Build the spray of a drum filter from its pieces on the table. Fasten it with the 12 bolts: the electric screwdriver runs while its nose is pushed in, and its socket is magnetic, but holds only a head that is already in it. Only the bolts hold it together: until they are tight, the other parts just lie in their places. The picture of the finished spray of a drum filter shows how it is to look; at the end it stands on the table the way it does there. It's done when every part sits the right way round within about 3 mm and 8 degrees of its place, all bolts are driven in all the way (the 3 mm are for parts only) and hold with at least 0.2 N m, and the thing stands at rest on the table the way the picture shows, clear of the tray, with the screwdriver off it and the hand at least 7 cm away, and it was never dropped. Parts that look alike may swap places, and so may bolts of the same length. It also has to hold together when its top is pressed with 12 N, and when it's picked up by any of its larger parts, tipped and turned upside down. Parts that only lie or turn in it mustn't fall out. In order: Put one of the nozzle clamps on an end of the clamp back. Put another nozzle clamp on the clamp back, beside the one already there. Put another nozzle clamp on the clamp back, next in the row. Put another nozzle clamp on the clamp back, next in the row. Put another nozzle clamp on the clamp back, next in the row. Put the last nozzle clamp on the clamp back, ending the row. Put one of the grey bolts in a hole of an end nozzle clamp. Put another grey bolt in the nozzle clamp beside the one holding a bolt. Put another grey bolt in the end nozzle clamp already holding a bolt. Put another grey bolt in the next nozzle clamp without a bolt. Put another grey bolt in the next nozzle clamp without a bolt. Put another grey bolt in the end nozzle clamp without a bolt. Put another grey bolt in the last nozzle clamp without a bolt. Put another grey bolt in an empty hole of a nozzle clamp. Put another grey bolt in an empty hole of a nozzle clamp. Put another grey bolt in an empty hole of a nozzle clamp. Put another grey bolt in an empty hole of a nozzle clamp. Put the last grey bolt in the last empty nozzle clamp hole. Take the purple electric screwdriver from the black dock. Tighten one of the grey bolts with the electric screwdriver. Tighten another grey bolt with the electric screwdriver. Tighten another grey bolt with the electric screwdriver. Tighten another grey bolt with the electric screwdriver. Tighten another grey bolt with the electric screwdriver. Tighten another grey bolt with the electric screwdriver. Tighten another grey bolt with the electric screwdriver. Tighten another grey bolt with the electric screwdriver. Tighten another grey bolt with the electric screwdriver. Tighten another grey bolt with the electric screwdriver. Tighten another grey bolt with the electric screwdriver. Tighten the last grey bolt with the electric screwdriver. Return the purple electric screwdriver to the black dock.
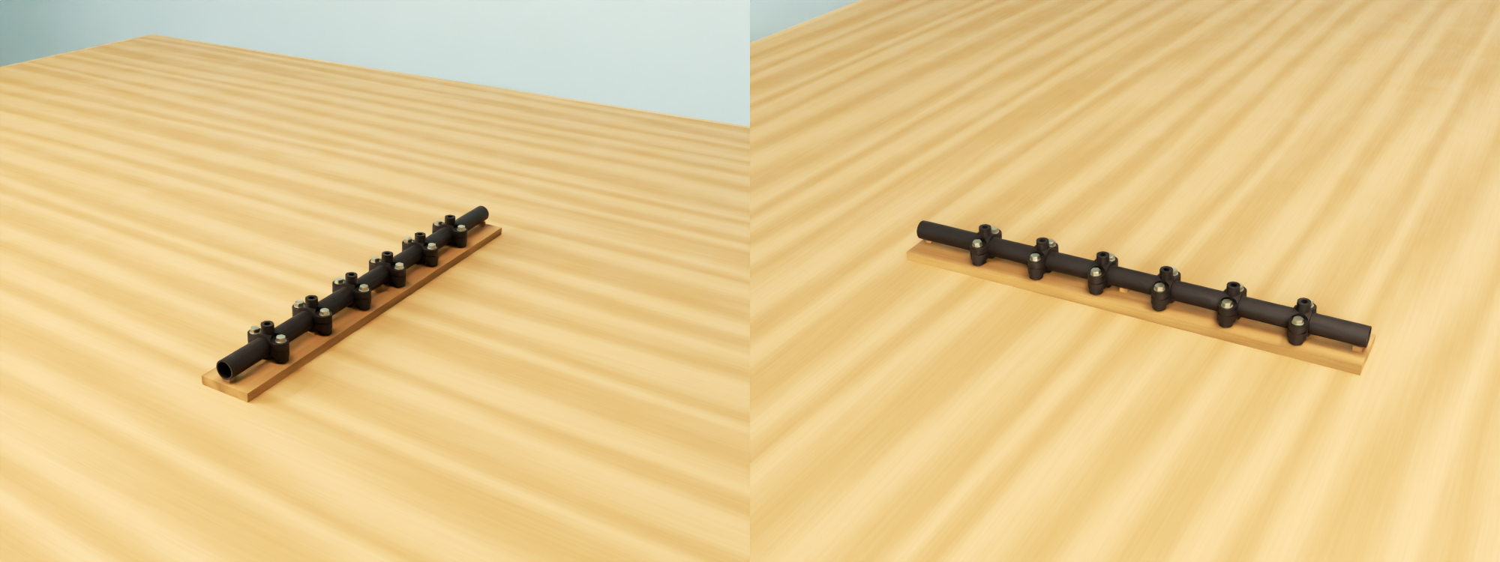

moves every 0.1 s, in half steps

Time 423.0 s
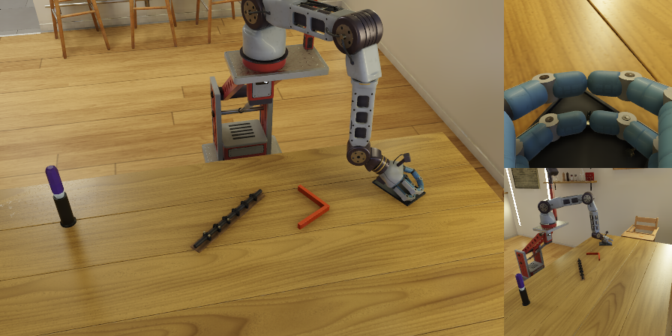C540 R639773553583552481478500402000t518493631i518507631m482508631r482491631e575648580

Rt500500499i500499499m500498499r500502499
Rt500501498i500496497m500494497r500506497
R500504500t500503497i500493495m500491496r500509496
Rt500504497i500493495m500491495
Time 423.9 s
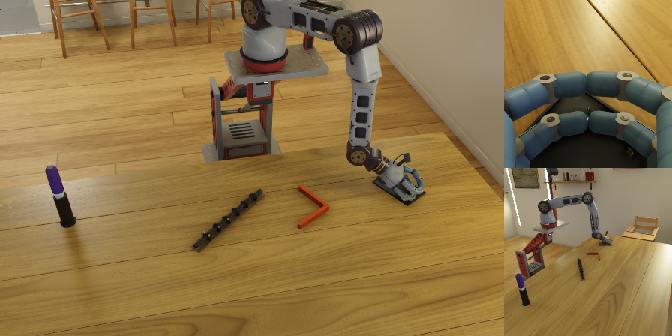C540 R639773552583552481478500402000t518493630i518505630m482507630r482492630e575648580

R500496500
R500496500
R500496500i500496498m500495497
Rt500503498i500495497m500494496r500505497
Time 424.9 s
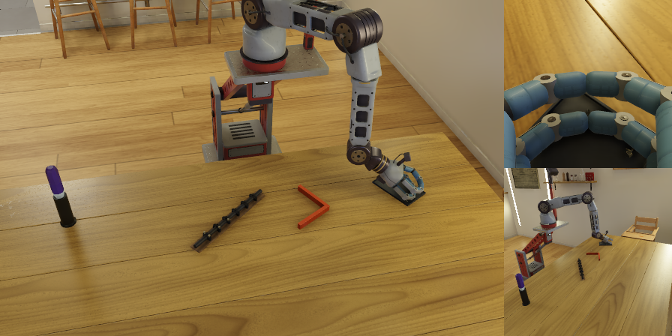C540 R639772552584552481478500402000t518493630i518505629m482507630r482493630e575647580

Rt500502499i500496498m500495497r500505498
R500502500i500497498m500496497r500504498
R500504500t500501499i500497499m500496498
R500504500i500498499m500497498r500503498
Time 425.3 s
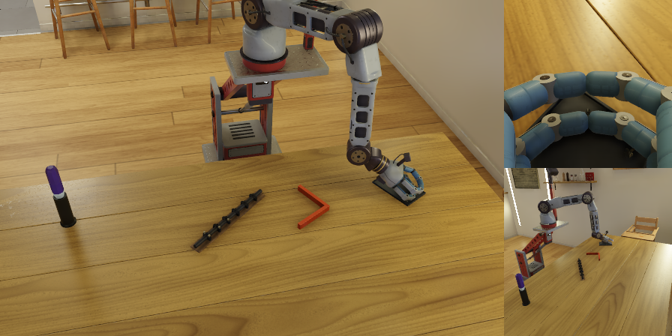C540 R639772552584552481478500402000t518493630i518505630m482507630r482493630e575647580

R500504500t500501499
R500506502r500503499
Rr500502499
R500506502i500498499
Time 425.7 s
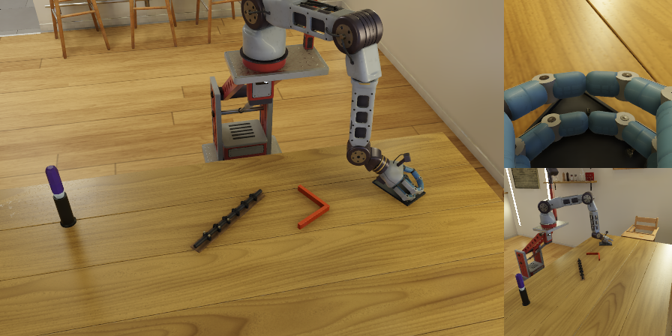C540 R639772552584552481478500402000t518493630i518505630m482507630r482492630e575647580

Rm500497499
Rt500501500
R500502502
R500500502
R500498500
R500496500
hold
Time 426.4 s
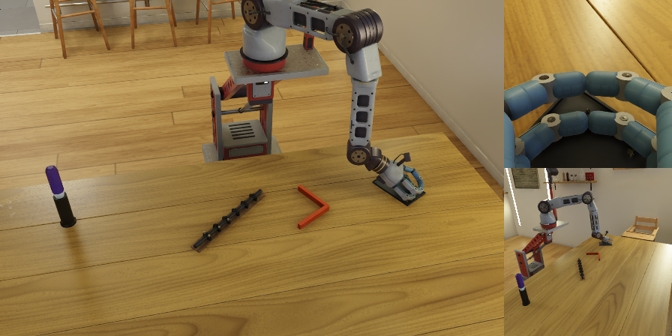C540 R639772553583552481478500402000t518492630i518505630m482506630r482492630e575647580

hold
R502498500
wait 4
Rt500503499i500497498m500496498r500504498
R500502500t500505497i500494496m500493496r500507496
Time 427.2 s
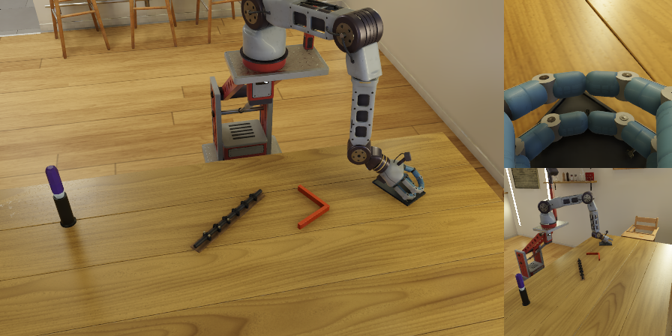C540 R640772553583552481478500402000t518493630i518505630m482506630r482492630e575647580

R498504500i500493496
R498504498
hold
R500502500t500501499i500497498m500496497r500504498
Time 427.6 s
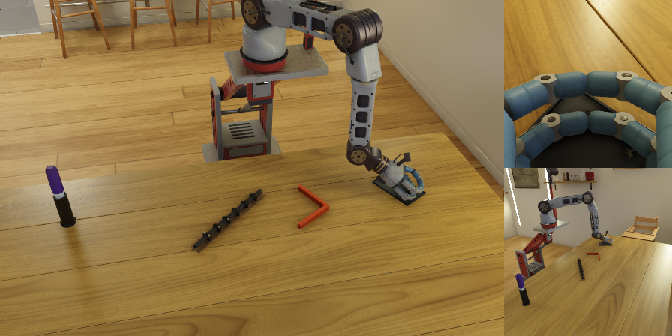C540 R639772552584552481478500402000t518494630i518505629m482506630r482492630e575647580

Rt500498500i500502500m500501499r500500499
Rt500497501i500505501m500503501r500498501
Rm500504501r500497501
Rm500504501
